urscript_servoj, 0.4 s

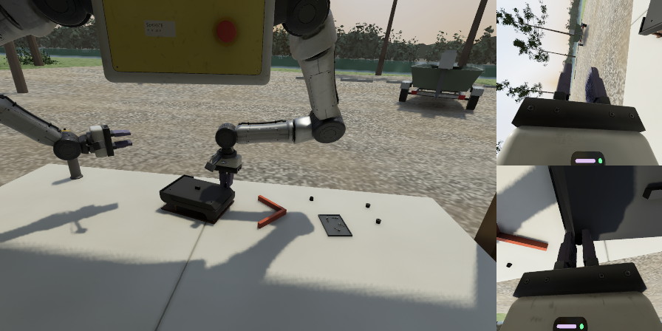R joints 25 32 -84 113 29 -85 106, 246 -88 849, -2 1 -100, 42 91 0, 13. L joints 29 70 -91 107 32 46 96, 317 251 995, 43 -90 0, 0 0 -100, 26. Torso joints 523. Base. Camera -604 -33 1287, 91 -14 -40, -14 -99 3
servoj([0.4393, 0.5519, -1.4633, 1.9727, 0.5096, -1.4786, 1.8516]) # right
rq_move(218) # right
servoj([0.5045, 1.2247, -1.5960, 1.8640, 0.5631, 0.8015, 1.6824]) # left
rq_move(185) # left
set_torso([0.523])
set_base([0.000, 0.000, 0.0000])

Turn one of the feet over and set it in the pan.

servoj([0.4368, 0.5490, -1.4640, 1.9622, 0.5071, -1.4716, 1.8485]) # right
rq_move(255) # right
set_base([0.000, 0.000, 0.0003])
